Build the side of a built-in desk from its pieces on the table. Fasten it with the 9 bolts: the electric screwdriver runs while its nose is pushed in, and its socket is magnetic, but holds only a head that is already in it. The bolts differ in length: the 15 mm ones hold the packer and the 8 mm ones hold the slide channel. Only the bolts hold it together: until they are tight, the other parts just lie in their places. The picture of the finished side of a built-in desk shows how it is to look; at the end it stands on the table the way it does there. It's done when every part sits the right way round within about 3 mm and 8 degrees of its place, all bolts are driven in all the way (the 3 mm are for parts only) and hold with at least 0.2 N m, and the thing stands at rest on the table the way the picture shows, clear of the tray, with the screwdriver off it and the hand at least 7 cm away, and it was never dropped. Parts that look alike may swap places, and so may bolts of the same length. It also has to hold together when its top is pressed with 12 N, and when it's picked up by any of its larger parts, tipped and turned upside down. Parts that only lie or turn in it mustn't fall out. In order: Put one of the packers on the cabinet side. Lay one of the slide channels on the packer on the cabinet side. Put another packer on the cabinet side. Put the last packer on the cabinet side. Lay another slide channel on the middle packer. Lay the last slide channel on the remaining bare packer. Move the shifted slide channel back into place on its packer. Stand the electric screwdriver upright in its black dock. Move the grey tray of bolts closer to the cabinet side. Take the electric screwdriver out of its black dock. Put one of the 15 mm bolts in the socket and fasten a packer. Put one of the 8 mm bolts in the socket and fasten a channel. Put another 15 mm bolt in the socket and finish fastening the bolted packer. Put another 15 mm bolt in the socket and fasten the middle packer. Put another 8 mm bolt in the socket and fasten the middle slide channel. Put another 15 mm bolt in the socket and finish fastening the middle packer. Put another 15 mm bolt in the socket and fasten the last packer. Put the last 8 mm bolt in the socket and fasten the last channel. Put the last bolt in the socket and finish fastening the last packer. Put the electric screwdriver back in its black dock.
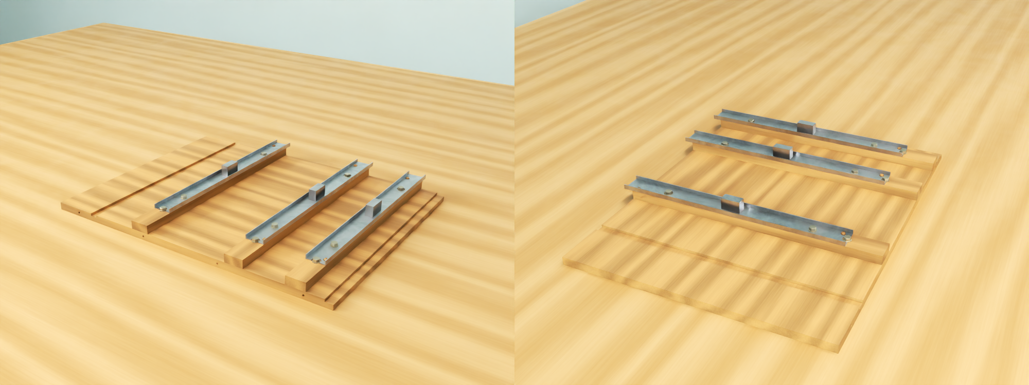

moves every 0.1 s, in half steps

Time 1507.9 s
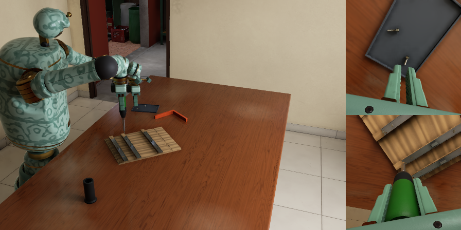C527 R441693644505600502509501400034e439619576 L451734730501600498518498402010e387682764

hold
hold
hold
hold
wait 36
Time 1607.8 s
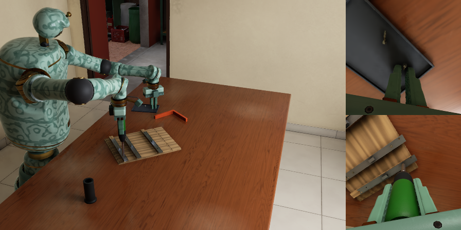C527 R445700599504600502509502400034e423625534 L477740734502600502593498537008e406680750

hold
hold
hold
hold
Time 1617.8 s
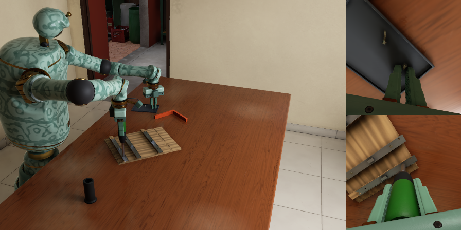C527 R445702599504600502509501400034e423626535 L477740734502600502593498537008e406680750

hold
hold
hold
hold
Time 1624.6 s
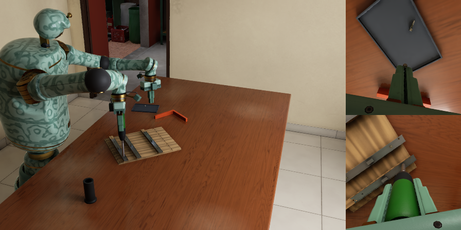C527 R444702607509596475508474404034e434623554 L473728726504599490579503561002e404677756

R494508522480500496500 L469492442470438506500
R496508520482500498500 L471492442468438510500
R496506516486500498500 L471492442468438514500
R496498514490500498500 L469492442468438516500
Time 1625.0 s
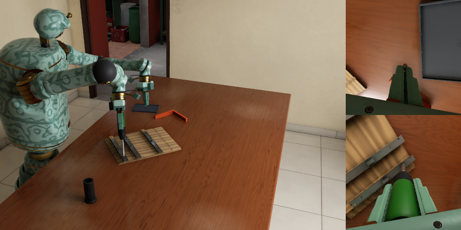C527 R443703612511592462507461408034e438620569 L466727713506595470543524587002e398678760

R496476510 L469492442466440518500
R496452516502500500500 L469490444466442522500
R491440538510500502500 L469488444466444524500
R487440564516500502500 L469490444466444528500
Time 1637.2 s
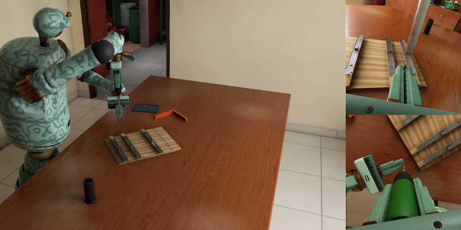C527 R435671660504600501509501400034e434608589 L437713657514526404401500485002e373694760

R500516500
R498514500
R500512500
R500508500
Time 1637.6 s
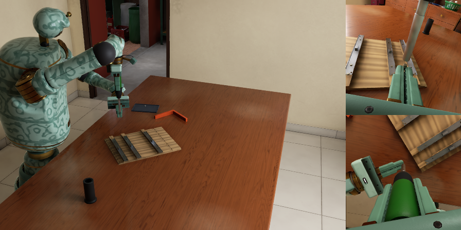C527 R435675660504600501509501400034e435610589 L437713657514526404401500485002e373694760

R498506500
R498506500
R498506500
hold
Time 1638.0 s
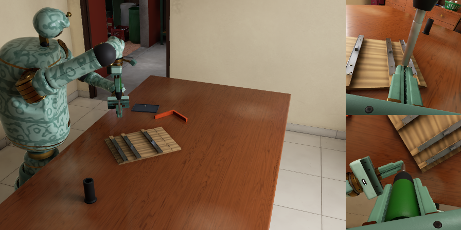C527 R435677660504600501509501400034e436611590 L437713657514526404401500485002e373694760

R498500500
R498500500
R500504498
R500506498
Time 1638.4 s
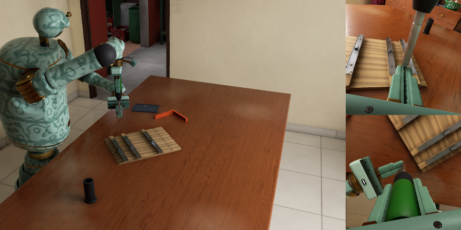C527 R435677660504600501509501400034e436611590 L437714657514526405401500485002e373694760

R500510498 L500496500
R498512500500500498500
R498512500e506514500
hold
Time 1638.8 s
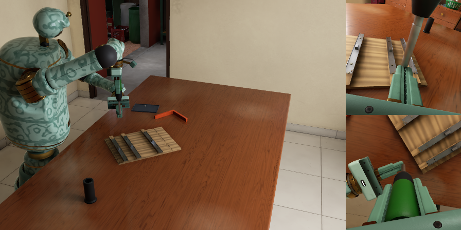C527 R435679660505600501509501400033e436612590 L437714657514527405401500485001e373694760

hold
L498494498490500498500
L498492498484500496500
L500494498476498496500
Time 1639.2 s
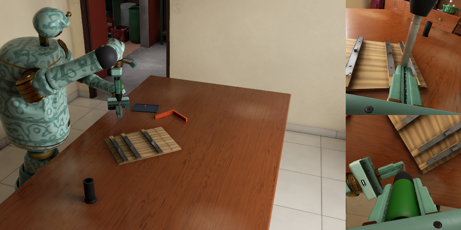C527 R435679660505600502509501400034e437613589 L437714657514521403401501486001e372696759

L500494498472498496500
R498508500 L500494496474500496500
L500494496478500496500
L500494496482500496500
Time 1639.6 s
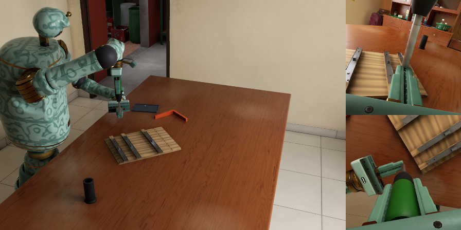C527 R435679660505600501509501400034e437613590 L437713657515504401401501485002e367702753

L496496496486500498500
R498502500
R500498500
R500496500
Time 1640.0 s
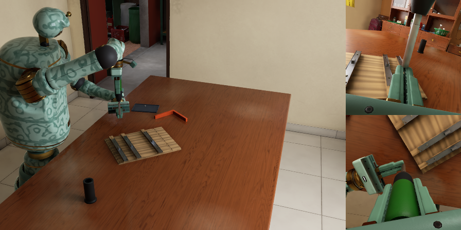C527 R435679660504600501509501400034e437613590 L437713656515500401401500485002e365704751

R500496500
hold
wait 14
R500498500
R500494500 L498498500498500500514
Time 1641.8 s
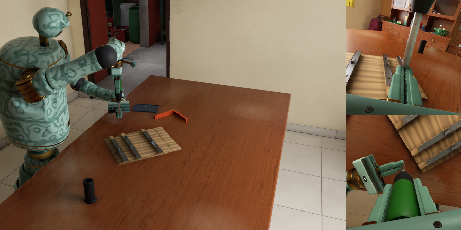C527 R435678660504600501509501400034e437613590 L437713656515499401401500485002e365704751

L498498500498500500506
hold
R498496500 L500500500
hold
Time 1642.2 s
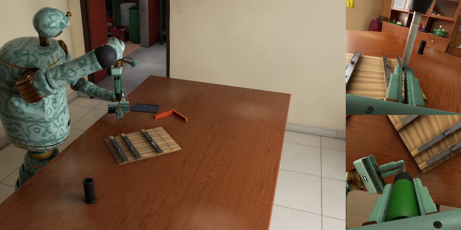C527 R435678660504600501509501400034e436612590 L437713656515499401401500485005e365705751

hold
hold
R498494498
R498492498
R498488500
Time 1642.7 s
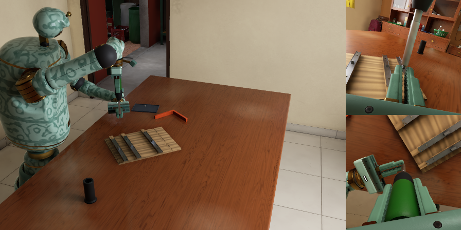C527 R435677660505600501509501400034e436612589 L437713656515499401401500485005e365705751

R498484500
R498484500
R500486500
R500490500
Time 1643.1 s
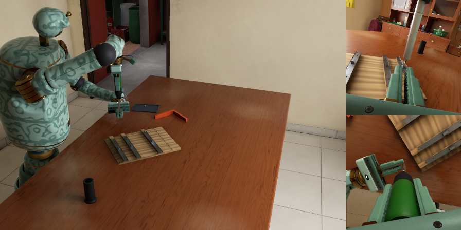C527 R435675660505600502509501400034e436610589 L437713656515499401401500485005e365705751

R500492500
R498492500
hold
hold
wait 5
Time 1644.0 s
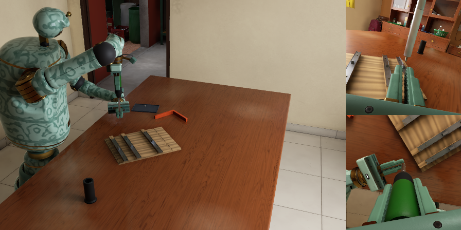C527 R435674660505600501509501400034e435610589 L437713656515499401401500485005e365705751

hold
hold
hold
hold
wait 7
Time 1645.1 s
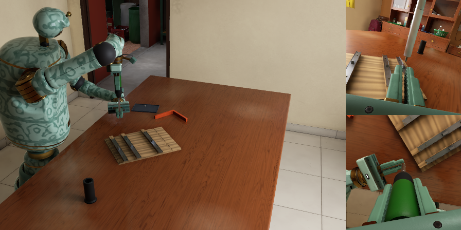C527 R435674660505600501509501400034e435610589 L437713656515499401401500485005e365705751

hold
hold
hold
hold
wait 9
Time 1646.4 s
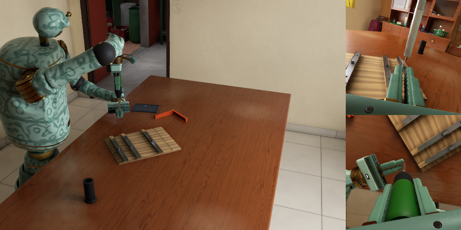C527 R435674660505600501509501400034e435610589 L437713656515499401401500485005e365705751

hold
hold
hold
hold
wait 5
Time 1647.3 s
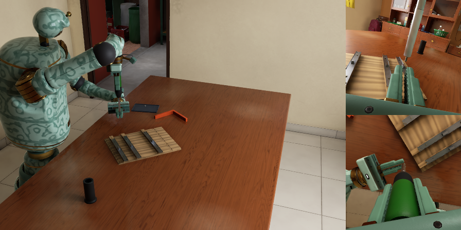C527 R435674660505600501509501400034e435610589 L437713656515499401401500485005e365705751

hold
hold
hold
hold
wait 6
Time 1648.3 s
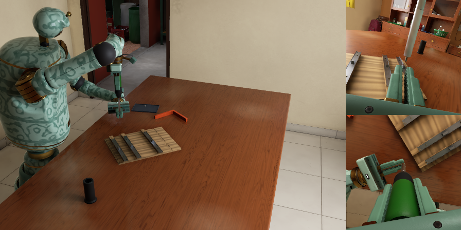C527 R435674660505600501509501400034e435610589 L437713656515499401401500485005e365705751

hold
hold
hold
hold
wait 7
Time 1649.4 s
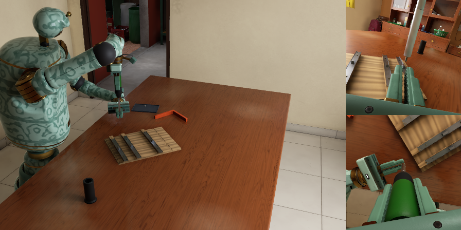C527 R435674660505600501509501400034e435610589 L437713656515499401401500485005e365705751

hold
hold
hold
hold
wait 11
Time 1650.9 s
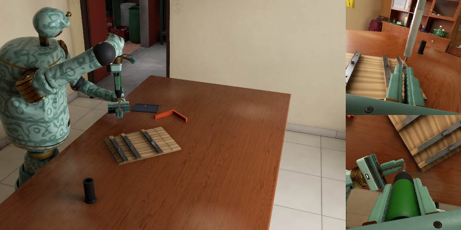C527 R435674660505600501509501400034e435610589 L437713656515499401401500485005e365705751

hold
hold
hold
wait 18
R498498496 L500500502502500500500
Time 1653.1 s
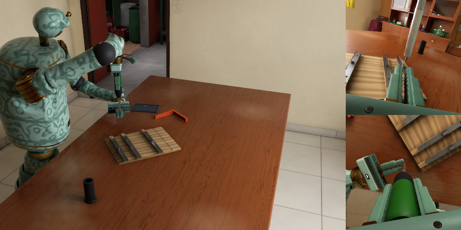C527 R435674660505600501509501400034e435610589 L437713656515499401401500485005e365705751

R496504482 L504502512508500500500
R495512464 L510504526518500500500
R493522440 L515508546528500502500
R489530422 L521510562536500505500
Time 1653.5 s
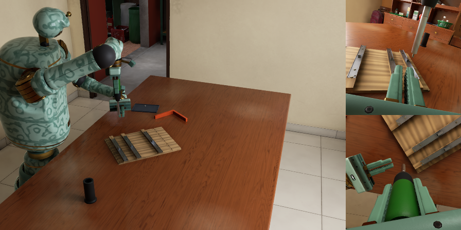C527 R434677652505600502509501400034e436611582 L439714662515511402401501485005e368699757

R485536414 L525512572544502505500
R485540414 L525514580548502505500
R487544426 L525514584548502505500
R489544444 L527512584548502507500
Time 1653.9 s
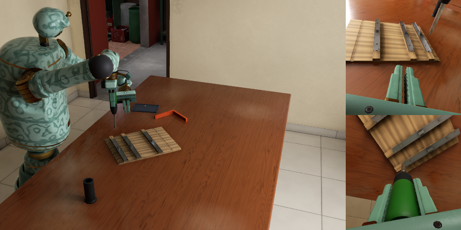C527 R432686635505600502509502400034e436616565 L445718679513543411401503487005e374684767

R492540468 L527512586548502507500
R496534488e508530490 L527512586548502505503e526460516
R498518498 L527512586548502505500
L527510586548502507500
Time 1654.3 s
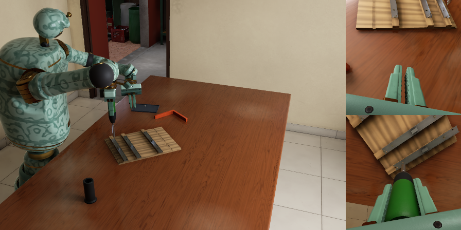C527 R431694631504600501509501400034e437622562 L451722698510572431401503489007e380675771

L525508588550502507500
L523508588550504507500
L525506588548504507500
L527506588548504507500
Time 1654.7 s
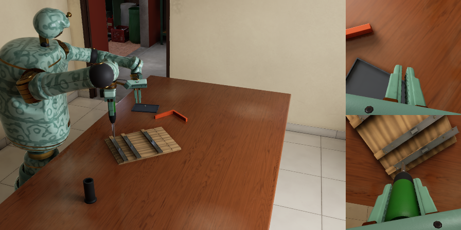C527 R431694631505600501509501400034e437621562 L456725718505592460400502492007e386669771

L527506588548504509500
L525508582546504509505
L521518568538504507500
L515530552530502504500
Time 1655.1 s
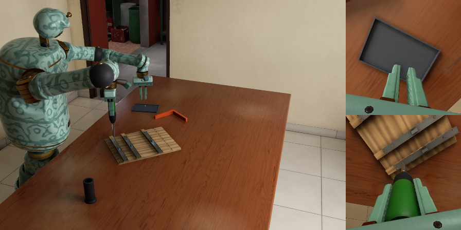C527 R431694631505600502509501400034e437621562 L462728737499600491400498494012e393666768

L508536528518502502497
L502534508
L498522500
hold
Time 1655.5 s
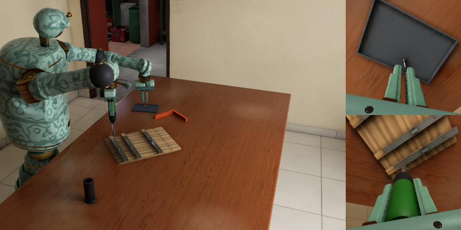C527 R431694631505600502509501400034e437622562 L463734741498600499400498494008e395669766

hold
hold
hold
hold
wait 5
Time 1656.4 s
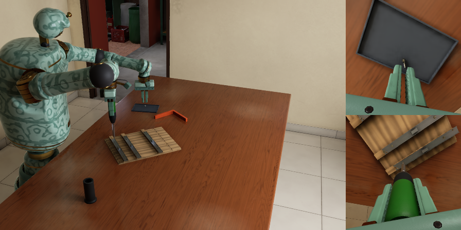C527 R431694631505600502509501400034e437622562 L463734741498600499400498495008e395669766

hold
hold
hold
hold
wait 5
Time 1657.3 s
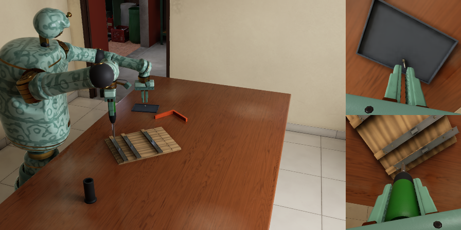C527 R431694631505600502509501400034e437622562 L463734741498600499400498495008e395669766

hold
hold
hold
hold
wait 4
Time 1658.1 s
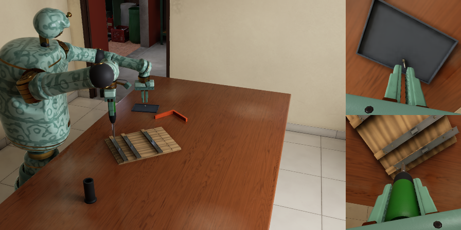C527 R431694631505600502509501400034e437622562 L463734741498600499400498495008e395669766

hold
hold
hold
hold
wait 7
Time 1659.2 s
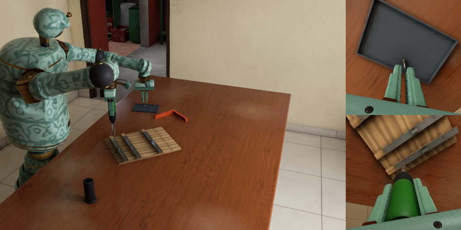C527 R431694631505600502509501400034e437622562 L463734741498600499400498495008e395669766

hold
hold
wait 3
L498498500500500500503
L500500496500500500503
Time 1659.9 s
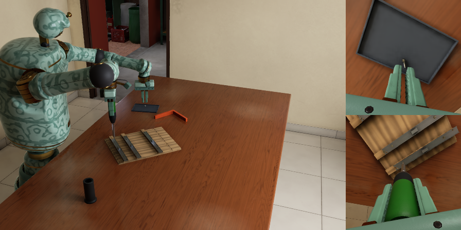C527 R431694631505600502509501400034e437622562 L463734741498600499400498495011e395669766

L504504492500500500489
L504510490
L502512492
L502510494
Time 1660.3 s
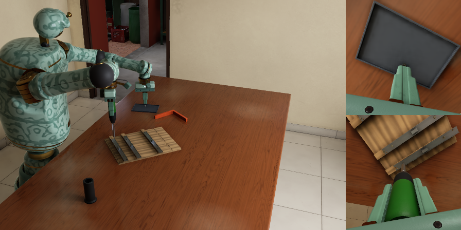C527 R431694631505600502509501400034e437622562 L464736739498600499400498495000e396670765

L502506494
L500506496
L498506498
hold
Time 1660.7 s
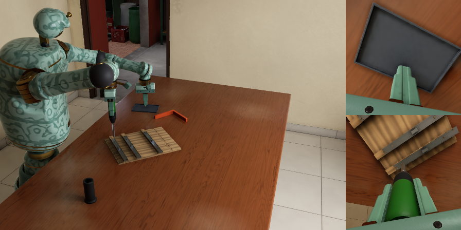C527 R431694631505600502509501400034e437622562 L464738739498600499400498495000e396671764

L500502498
hold
hold
hold
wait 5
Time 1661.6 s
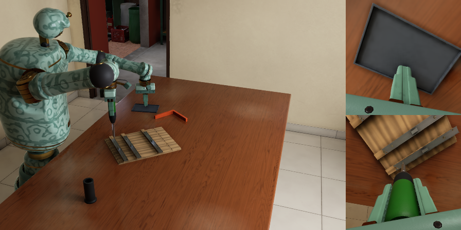C527 R431694631505600502509501400034e437622562 L464738739498600499400498495000e397671764

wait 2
L498500500
hold
L498502500
hold
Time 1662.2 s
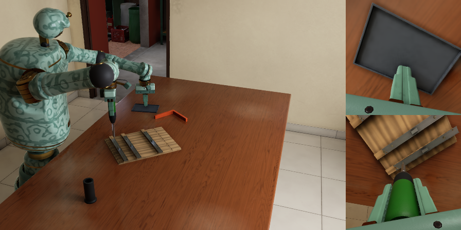C527 R431693631505600502509501400034e437622562 L464739739498600499400498495000e396671764

L500502500
hold
hold
L498500498
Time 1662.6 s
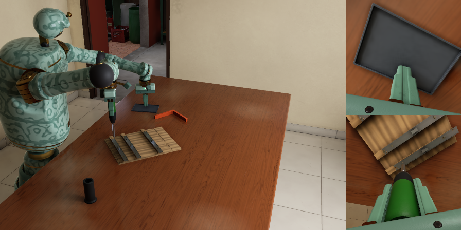C527 R431694631505600502509501400034e437622562 L464739739498600499400498495000e397671764

L498500496
L498502494
L496502494
L496500494
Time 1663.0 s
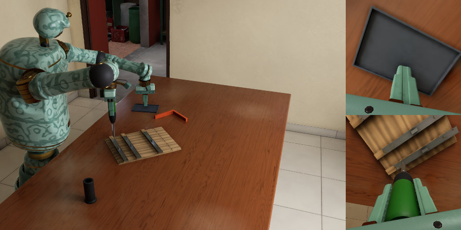C527 R431693631505600502509501400034e437622562 L464739738498600499400498495000e397671764

L496500494
L498500492
L498502494
L498502496
